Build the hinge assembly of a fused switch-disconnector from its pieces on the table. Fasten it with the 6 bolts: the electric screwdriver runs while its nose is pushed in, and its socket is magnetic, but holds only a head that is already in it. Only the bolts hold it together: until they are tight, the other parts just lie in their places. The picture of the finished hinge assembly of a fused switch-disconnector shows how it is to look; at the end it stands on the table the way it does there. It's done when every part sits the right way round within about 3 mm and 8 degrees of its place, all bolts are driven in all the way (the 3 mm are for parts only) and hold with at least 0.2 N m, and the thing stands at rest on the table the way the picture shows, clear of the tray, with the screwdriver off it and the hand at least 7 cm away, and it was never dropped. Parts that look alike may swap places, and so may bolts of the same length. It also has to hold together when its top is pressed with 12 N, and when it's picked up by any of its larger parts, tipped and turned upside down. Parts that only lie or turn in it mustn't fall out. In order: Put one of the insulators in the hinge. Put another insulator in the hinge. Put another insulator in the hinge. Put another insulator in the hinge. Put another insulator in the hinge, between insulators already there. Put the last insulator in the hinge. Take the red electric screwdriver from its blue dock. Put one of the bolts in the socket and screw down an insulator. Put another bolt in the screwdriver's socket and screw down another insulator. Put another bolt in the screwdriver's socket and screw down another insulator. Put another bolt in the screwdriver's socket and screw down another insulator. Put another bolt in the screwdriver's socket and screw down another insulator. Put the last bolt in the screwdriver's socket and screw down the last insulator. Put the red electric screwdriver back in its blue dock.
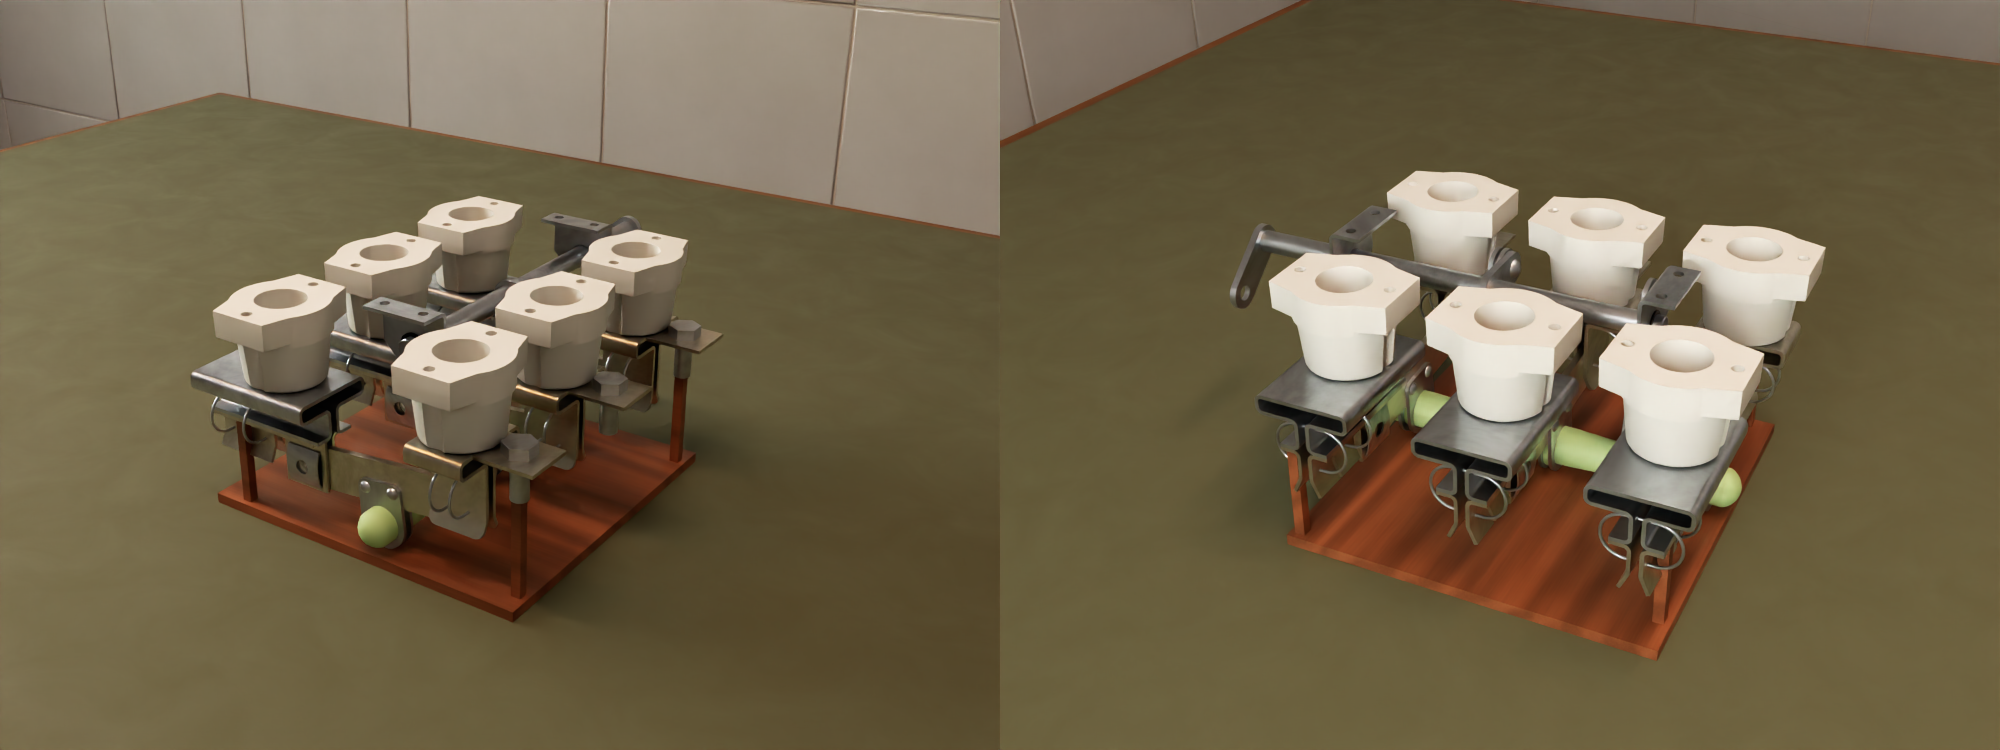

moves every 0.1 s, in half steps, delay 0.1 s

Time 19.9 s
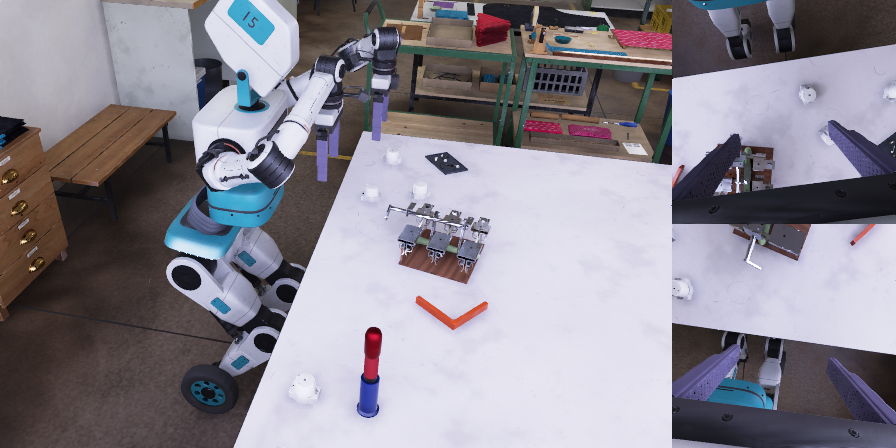C533 R501692609500600502478502403128e469660550 L540691665500600500521500598128e521656730

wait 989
R500498500 L500498500
R500492500 L500492500
R500478500e500478500 L500478500e500478500
R500464500e499460498 L500464500e501460502
R498454501e501450497 L500454500e502450504
R500446500e501444497 L500446500e503444501
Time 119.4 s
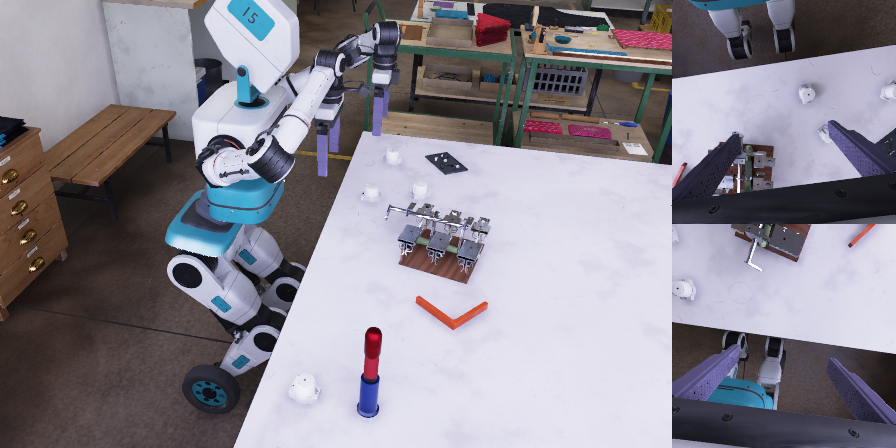C533 R501686609500600502478502403128e469653550 L540685665500600500521500598128e521649730

R500438500e502436499 L500438500e503438501
R500436500e503432496 L500436500e505432502
R500438500e505432493 L500436500e509432504
R500442500e507434492 L499440498e512434505
R500448500e510438488 L499450498e517440507
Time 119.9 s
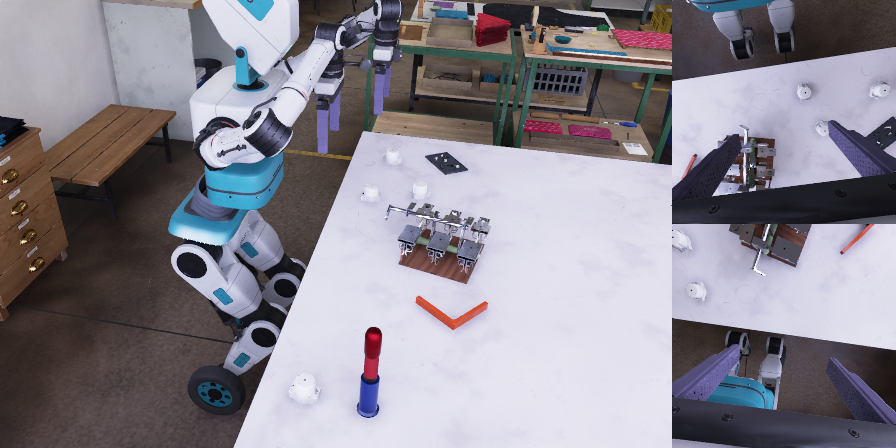C533 R501669609500600502478502403128e468637552 L540668665500600499521501598128e519633729

R500458500e511448487 L500460500e518448509
R500472500e510460485 L502472499e521460509
R500488500e509476486 L502486499e518476509
hold
hold
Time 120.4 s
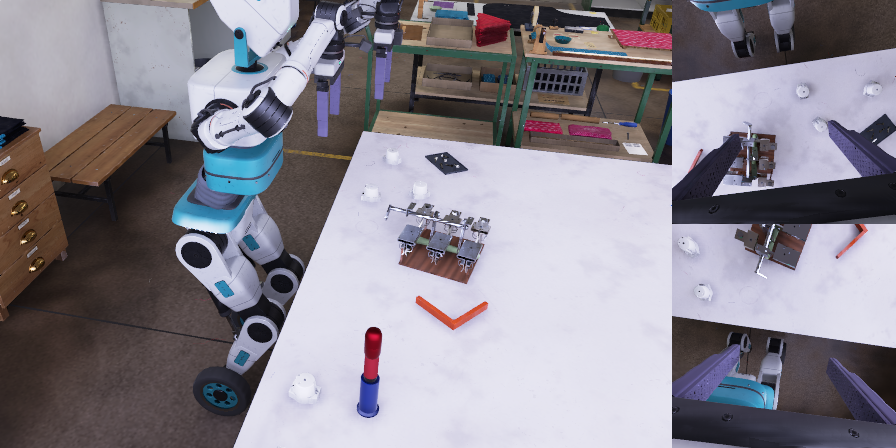C533 R501661609500600502478502403128e469629550 L540660665500600500521500598128e521625730

hold
R500496500
hold
hold
hold
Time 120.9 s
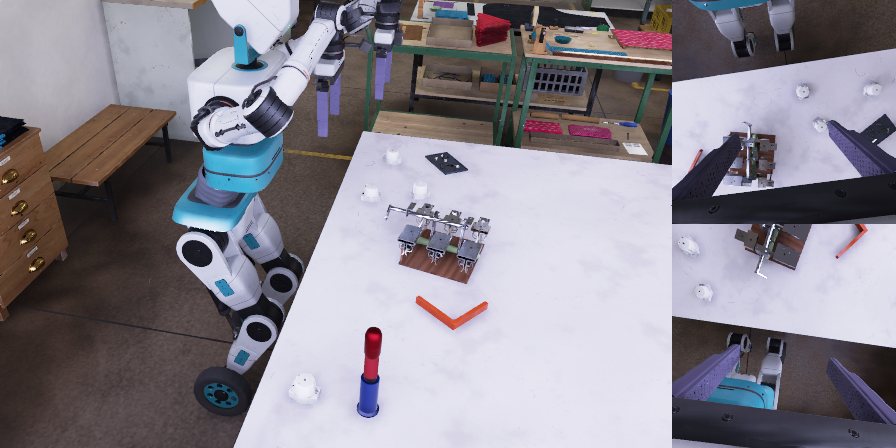C533 R501661609500600502478502403128e469629550 L540660665500600500521500598128e521625730

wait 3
B500500498
R497500495500502500500 L499500494500502500500 B498500490
R491500487500504500500 L500500482500504500500 B496500478
R480500479500508500500e474498484 L497498468500508500500 B494500465
R475500475500510500500 L495498460500510500500 B492500454
R476500476500510500500e467500484 L493500461500510500500 B490501444
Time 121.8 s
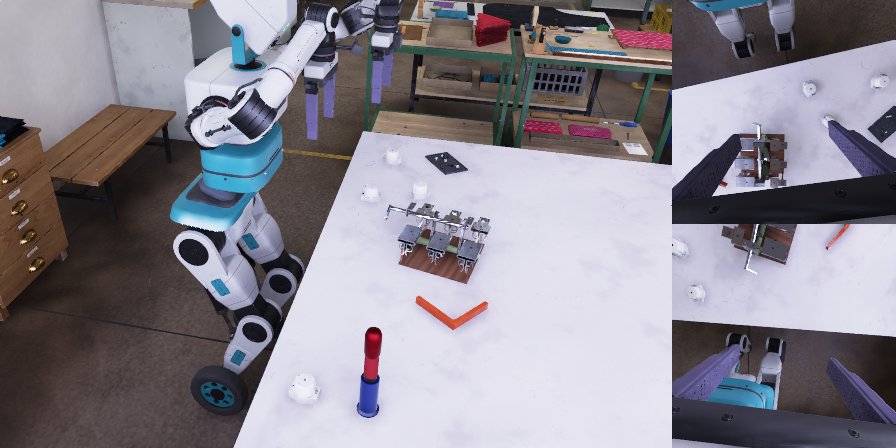C533 R491661601500600501466501406128e450629545 L537660652499600500533500594128e524625715

R476498481500510500500 L490500464500510500500 B489501436
R478498484500508500500 L490500472499508498500 B488501430
R482500487500506500500e476498492 L491500475499506498500 B487501426
R485500492500504500500 L492500481 B486501424
R489498497500504500500 L494498489500502500500 B486501425
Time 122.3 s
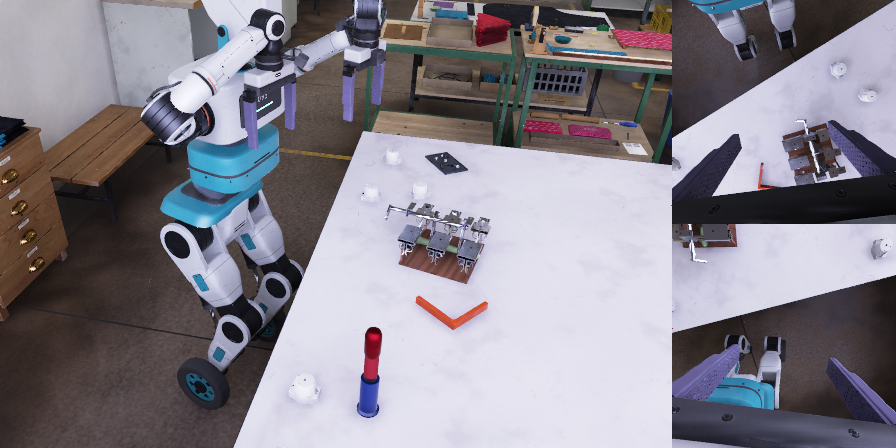C533 R459661586501600502437502423128e403629545 L519660619499600500562500578128e523625684

B487501427
R503500501500498500500 L504500503 B488501431
R509500504 L507500510 B490500437
R516500505500496500500 L512500514500496500500 B491500446
R522500504500494500500 L517500518500492500500 B492500456
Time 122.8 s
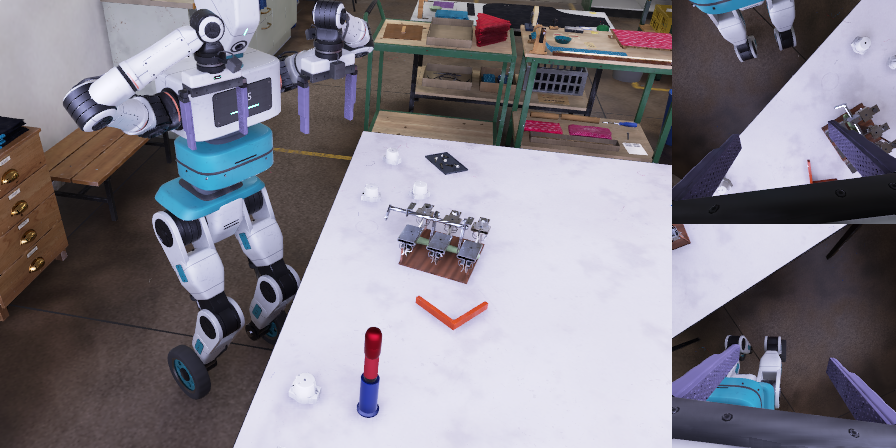C533 R431661583502600501419502442128e368629557 L497659600500600500581500559128e519625663

R527500504501492502500 L523502522500492500500 B494500467
R530500505498490501500e537500494 L527500526498492501500 B496500478
R534500505498490501500 L528500528500490500500 B499500490
R535500506500490500500 L528500528500490500500 B508500499
R530500505500492500500 L524500524500492500500 B522500501
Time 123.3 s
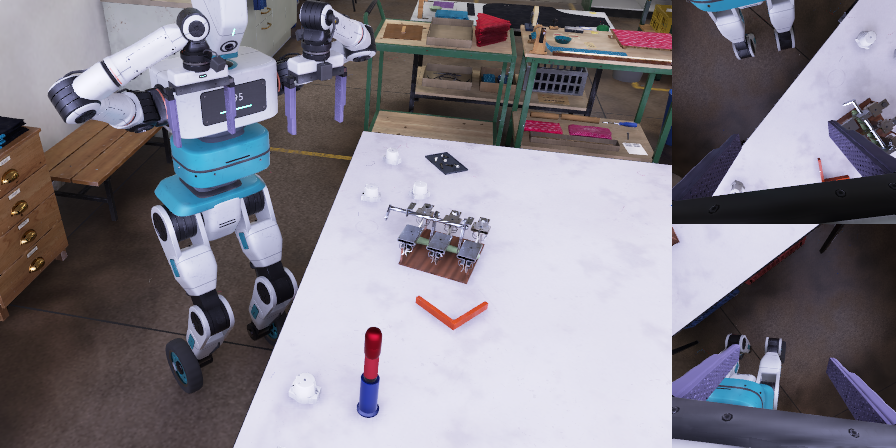C533 R429661585501600501418501442128e368628560 L495660601500600500581500559128e524626662

R520502499 L517502511501494502500 B537500500
R511502494502498499500 L509504500 B548500500
L502502499 B553500500
B550500500
B542500500
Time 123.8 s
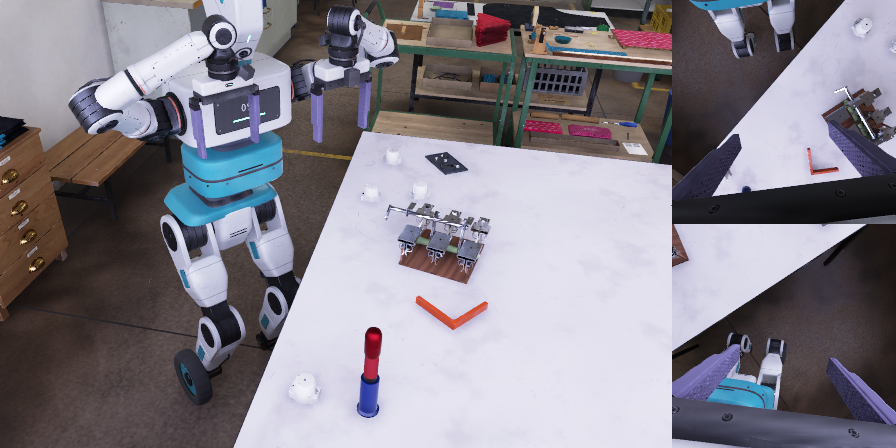C533 R447661567501600501421502439128e385628541 L512660586499600500579500562128e541626645

B528500500
B512500500
R498498505 L498498505 B502500504
R504498507498498501500 L504498512499498498500 B499500513
R518500504500494500500 L515500515500494500500e509496520 B501500524
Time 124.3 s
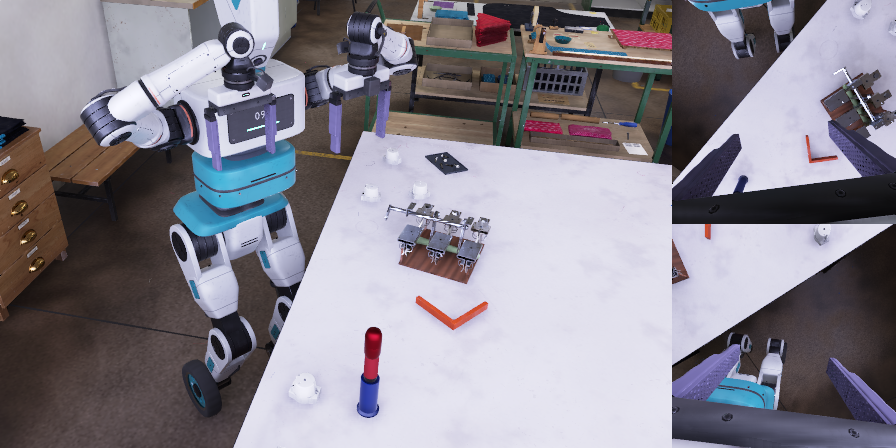C533 R454661559501600501421502438128e393628534 L519660579500600500578500562128e546626641

R527502504500492500500 L522500520500492500500 B504501533
R529500507500492500500 L520500525500492500500 B507501542
R525500509500492500500 L518500526500492500500 B508500550
R524500508500492500500 L516500526500492500500 B508500558
R520500508500492500500 L512500523500492500500 B508500565
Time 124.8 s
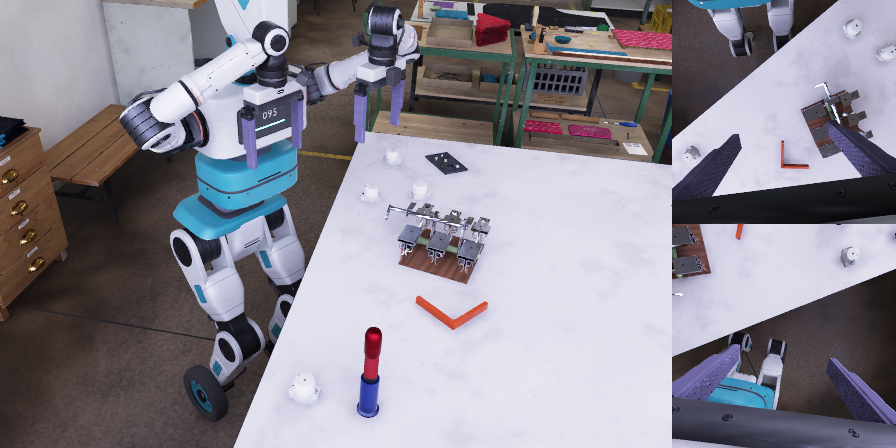C533 R476661564501600502437502422128e422627528 L535660598500600500562500579128e551626666

R519500510500494500500 L510500524500494500500e506496524 B509500570
R517500511500494500500 L507500521500496500500 B510501574
R512500510 L506498515500496500500 B510501577
R509500509499496498500 L505500513501496502500 B510501579
R505500504 L501500511 B510501580
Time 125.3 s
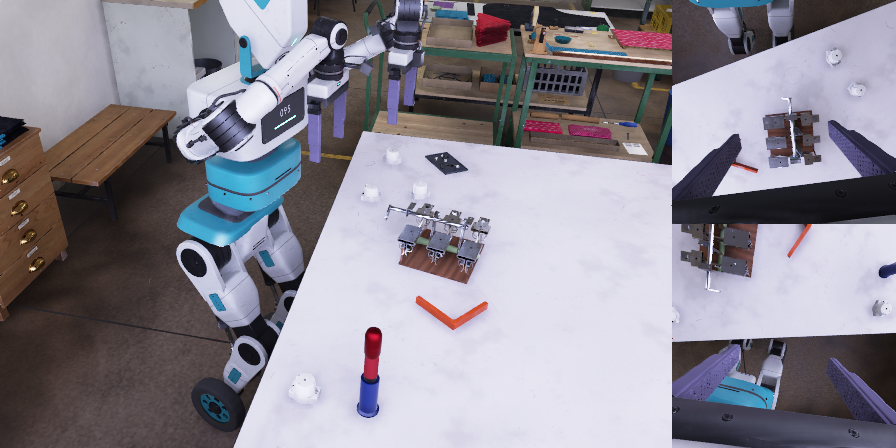C533 R506661578500600502466502406128e465627528 L551660630500600500533500594128e546626699

R503500501 L498500505500498500500 B510501579
L500500500 B510500576
R498500496 L500500496 B509500572
R494500492500502500500 L500500491500502500500 B508501568
R493500490500504500500 L501500488500504500500 B508501563
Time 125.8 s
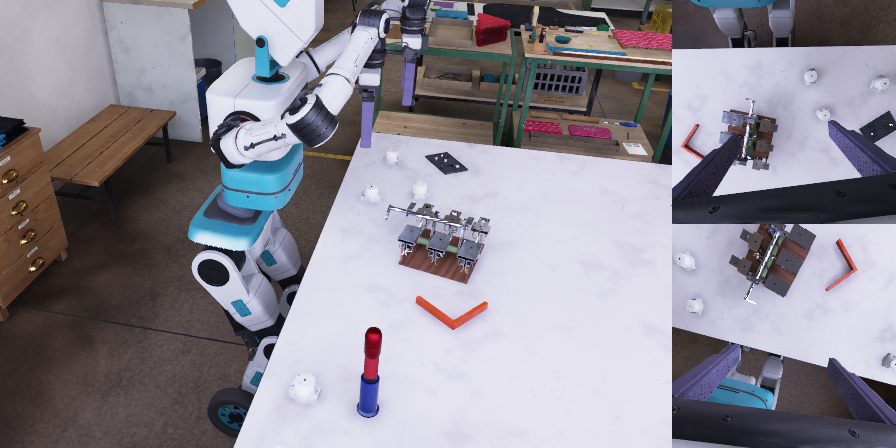C533 R528661598500600502495502400128e502627538 L556660660500600499503501600128e531626725

R493500490500504500500 L503498485500506500500 B507500556
R492500484500506500500 L504500478502506499500 B506500548
R491500478500508500500 L504500473502506499500 B505500539
R491500478500508500500 L507500474500506500500 B504500530
R491500478500508500500 L509500470500508500500 B503500520
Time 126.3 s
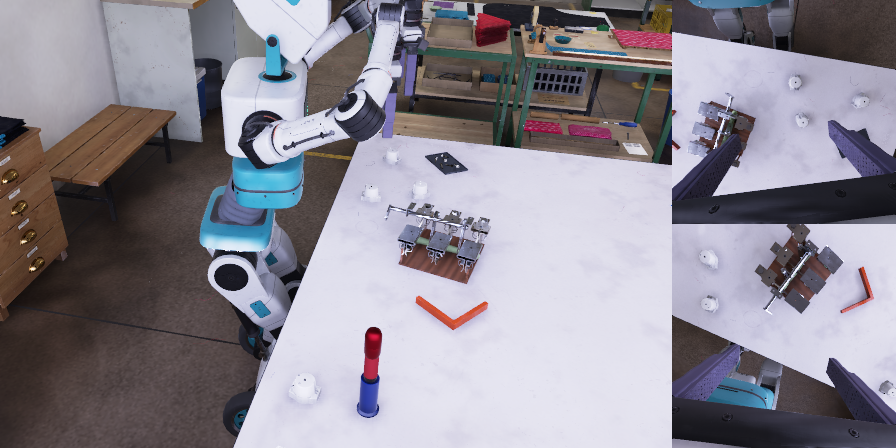C533 R536661609499600501508502400128e520628544 L556660675500600500490500599128e522626733

R489500474500508500500 L508500469500510500500 B501500510
R488500473500508500500 L507500467500510500500
R490500476500506500500 L506498472500506500500
R493500486500504500500 L504500482500504500500
R497500495 L503500492
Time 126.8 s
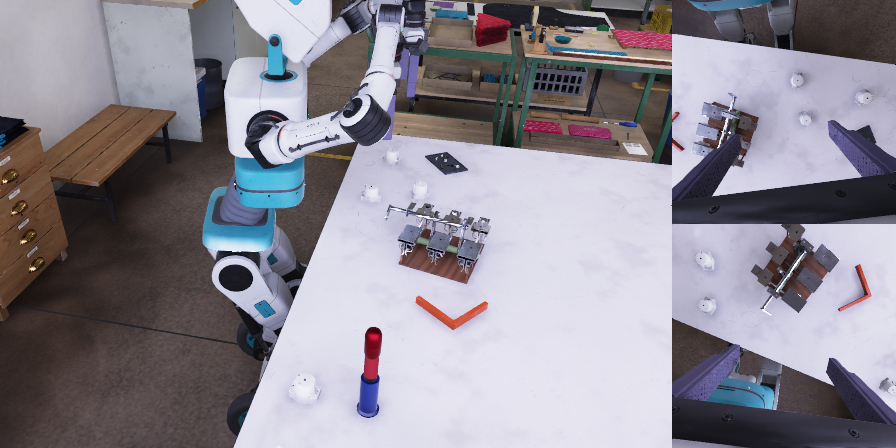C533 R535661605500600502504502400128e519629540 L557659670499600500495500600128e523625727

R499498498 L503500496
hold
hold
hold
hold
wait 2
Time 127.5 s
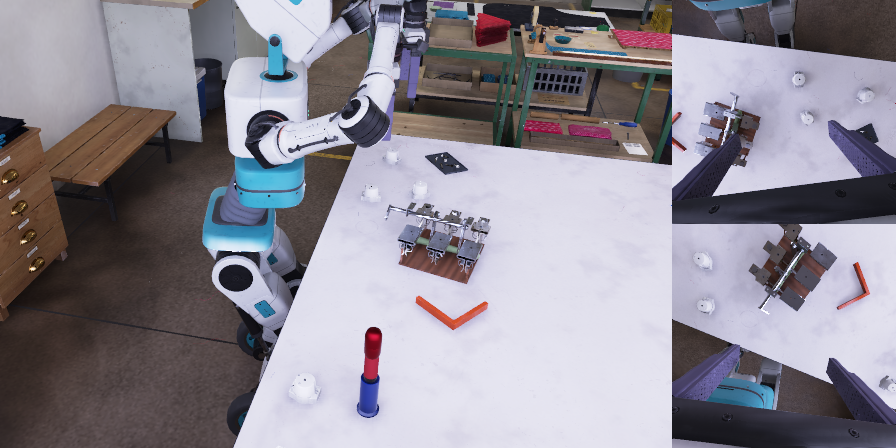C533 R535661605500600502504502400128e519629540 L558660669500600500495500600128e523625727

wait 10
L500504504500502500500
L500512513500504500491e495500516
L501528527500506500500e487500532
L502542542500510500480e480500547
L504554554500514500500e472500558
L505564565500518500491e471512565
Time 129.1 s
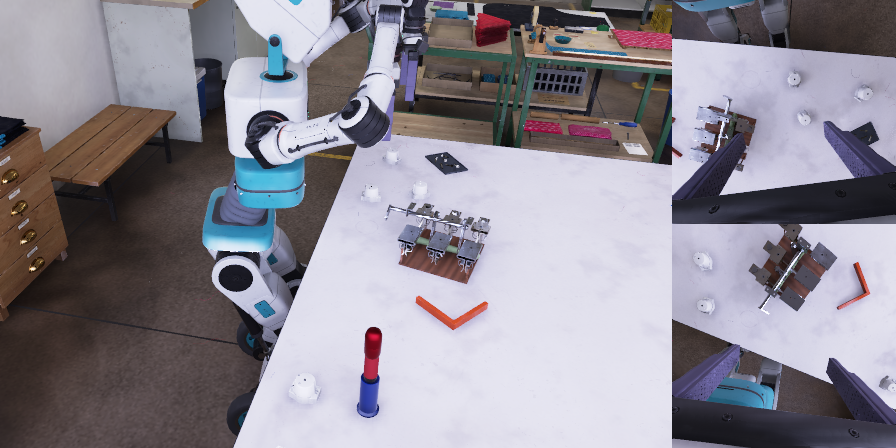C533 R535661605499600502504502400128e519629540 L558667676500600500502500600108e519625737

L503570571500520500500
L503572571500518500489
L505572570500518500500
L503570571500518500491e475542556
L503572571500518500500
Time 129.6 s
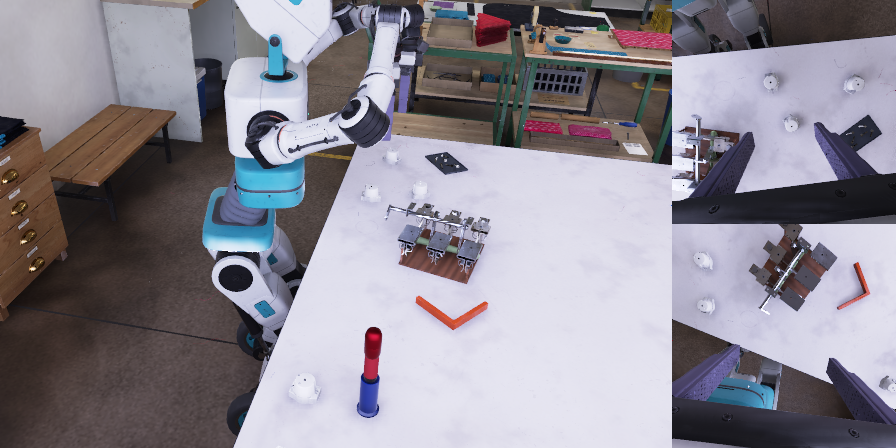C533 R535661605500600502504502400128e519629540 L559686695500600500520500598079e512637754

L503572571500518500495
L503574571501518502500
L503572571502520499500
L503570571502520499500e465534537
L503570571500518500500
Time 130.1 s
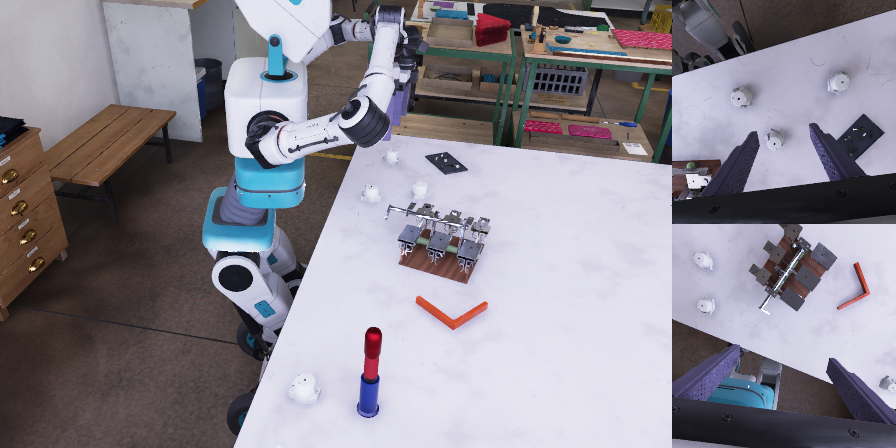C533 R535661605500600502504502400128e519629540 L560706715500600500537500593074e504648766

L505570570500518500500
L503572571500518500500
L503572571502518499500
L502572569502518499500
L502570569500518500500e474520516
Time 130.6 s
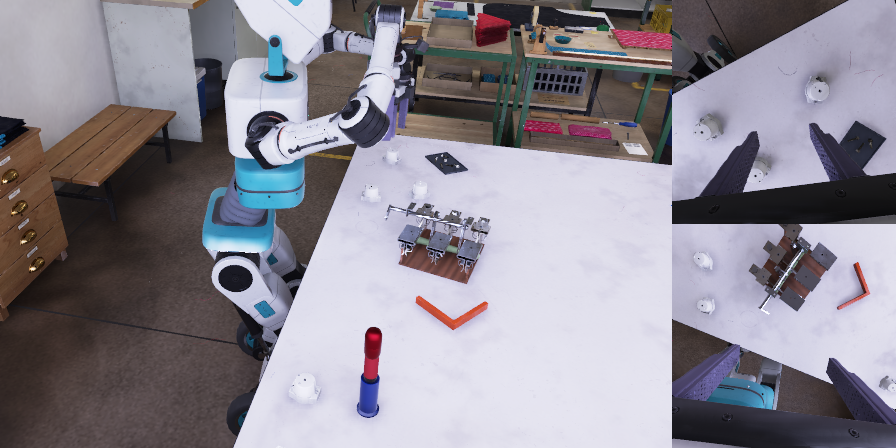C533 R535661605500600502504502400128e519629540 L561726734499600500553500585074e495658773

L502570569500518500500
L504564563501518497500
L503558557501516497500
L503542544502512499500
L502528529
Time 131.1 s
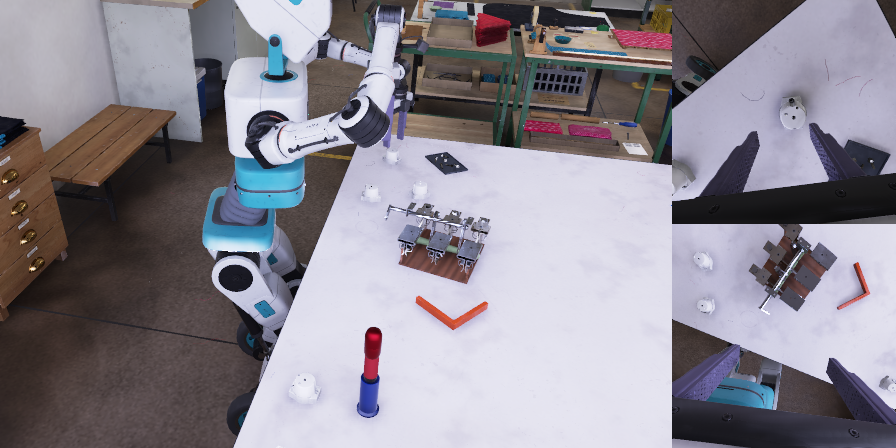C533 R535661605500600502504502400128e519629540 L561744751499600500566500575074e491663775

L501516515500504500500
L501506506
hold
hold
hold
hold
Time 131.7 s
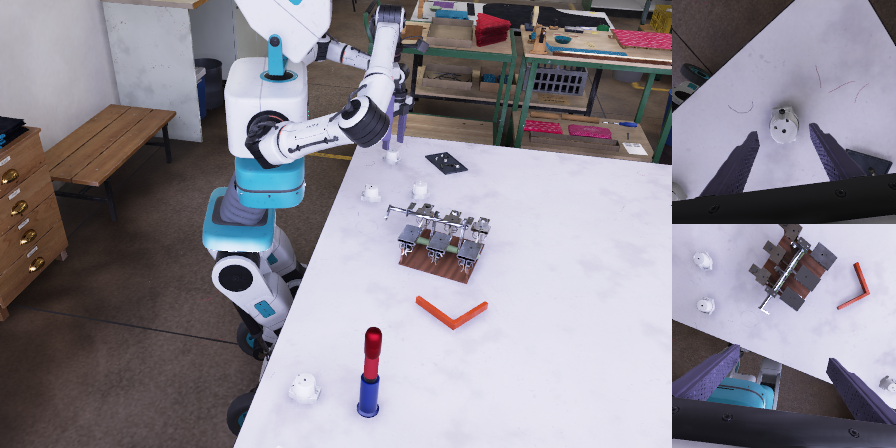C533 R535661605500600502504502400128e519629540 L562746754499600500568500573074e491663775

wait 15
L500502500
L500508500
L500518500
L500532500
L500542500
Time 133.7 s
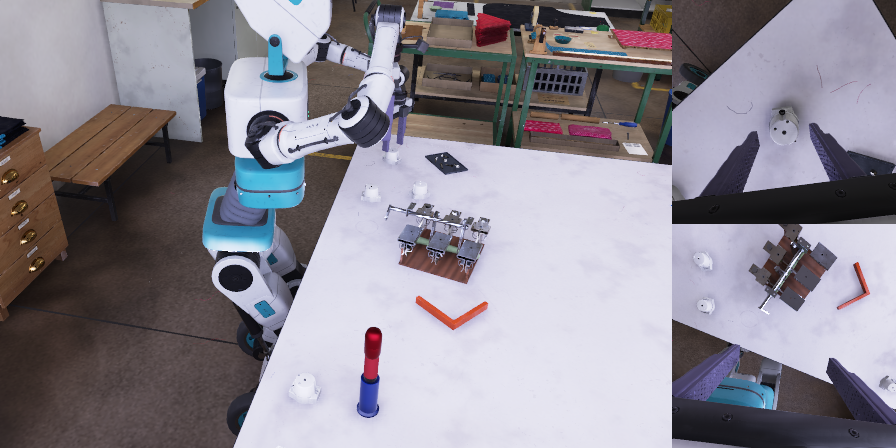C533 R535661605500600502504502400128e519629540 L562750754499600500568500573074e492665775

L500546500
L500546500
L502536499
L502522499
L499510498e504496498
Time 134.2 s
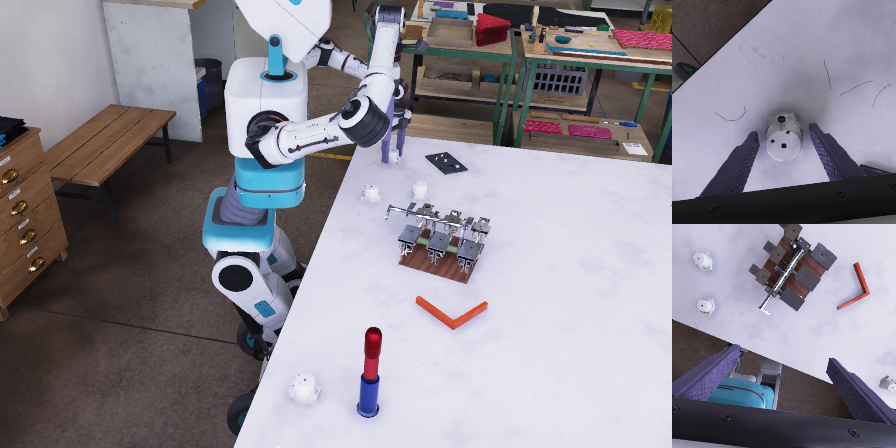C533 R535661605500600502504502400128e519629540 L562761754499600500568501573074e494668774

hold
hold
L500502500502500499460
L501500502500500500460
L501498502500500500460
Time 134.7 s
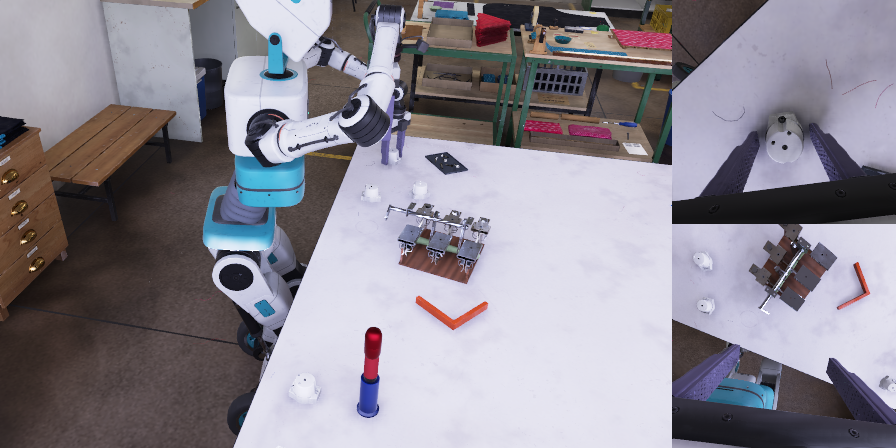C533 R535661605500600502504502400128e519629540 L562761754499600500568500573074e494667774

L500500500
L500500500500500500460
L500500500500500500490
L500500500500500500490
L500500500500500500490
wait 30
R504504503503504501500 L500496500
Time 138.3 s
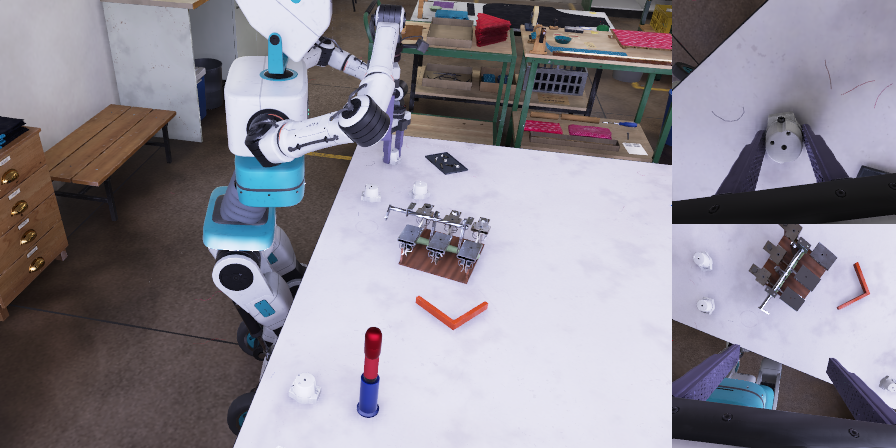C533 R535661605500600502504502400128e519629540 L562761754500600501568500573052e494667774

R507508505508508503490e491506491 L500488500
R516518509518516504500e481508476 L501474497
R525528516526524507481e478516466 L500460496499502498500
R530536523532530510500 L503452485498506492500
R535540527536536513481 L507452471494510485500
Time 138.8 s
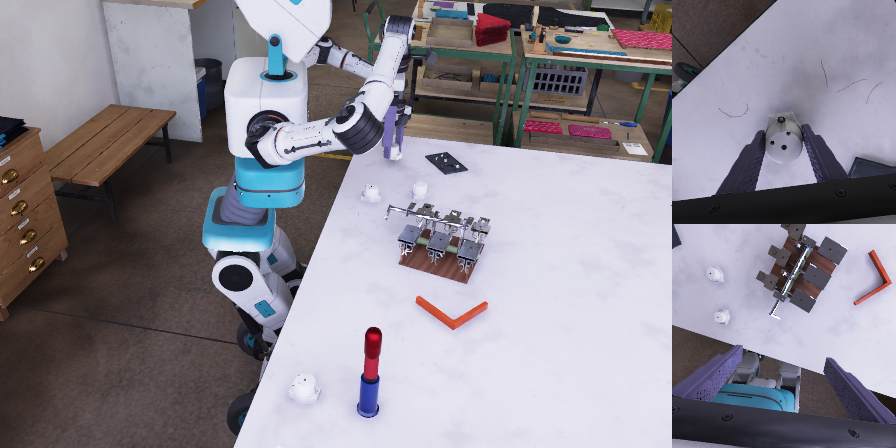C533 R540667608496598520485520403109e515633534 L562753753503600500570498572052e491666775

R537540528538538516500 L512458455492518477500
R537540528539536518491 L517464439488524468500e458492515
R539540527538536521500 L520468426487528462500
R538538525537534523491 L521468419485530458500
R538538525537532528500 L520468417485530458500
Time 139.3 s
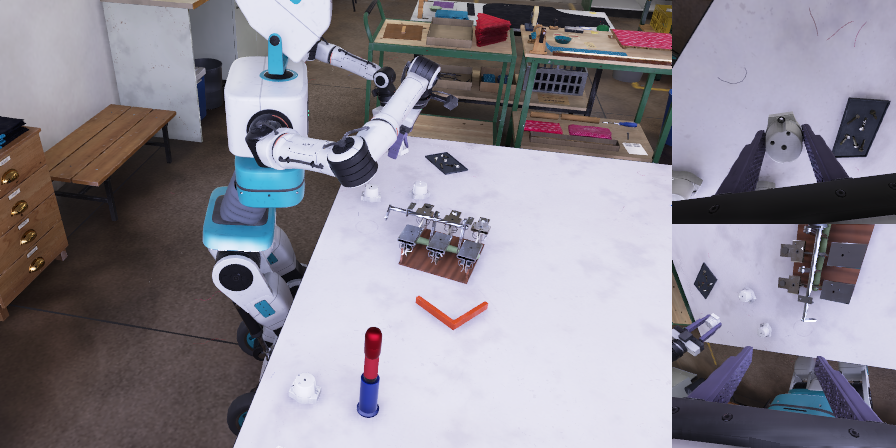C533 R550678616491583555449544426083e513648525 L567743735531594486581481555052e480665779

R539536527536530531500 L518468418485530458500
R538536525536528531500 L517466416484532457500
R538534525536528533500 L515466417484532457500
R539534522535526536500e501540497 L515466417485530458500
R539534522536522538500 L515466417485530458500e498504501
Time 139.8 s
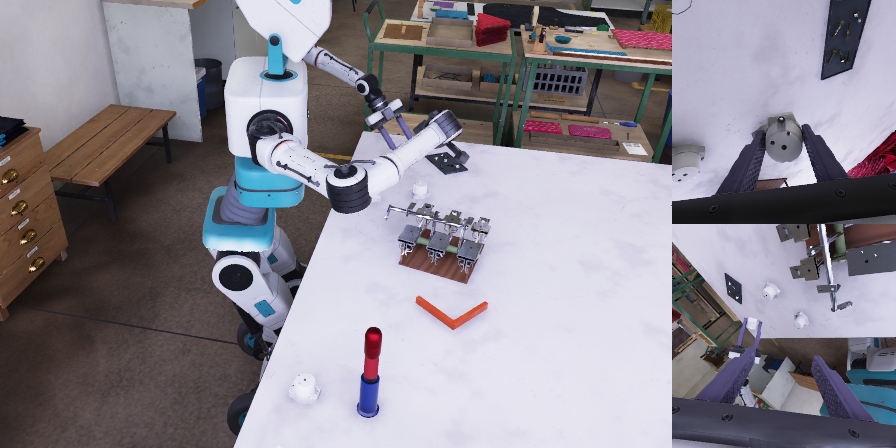C533 R561688623487556582419541459083e512660522 L572734712558572462581454536052e473667781

R539534522536518538500 L515464417485530458500
R539534522535516540500 L514460416484532457500
R539534522535514540500 L510466416485532458500
R540534520533512541500 L509464418487530457500
R537530519532508540500 L508462417487530457500
